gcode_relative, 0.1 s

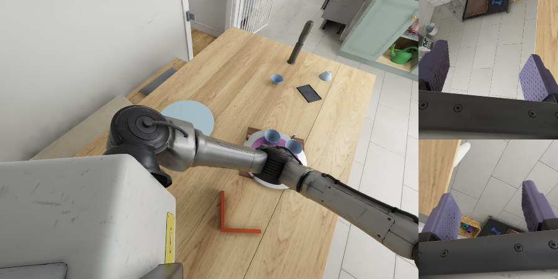R 316 -427 162, 0 17 -99, 100 -5 -1, 76. L 460 -157 279, -28 -88 -39, -67 47 -58, 88. Base. Camera 165 66 627, 4 49 -87, 100 -8 0

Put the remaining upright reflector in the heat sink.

T2 G91 G1 X3.6 Y18.1 Z-5.1 A1.7 B-0.9 C0.3 S88.4
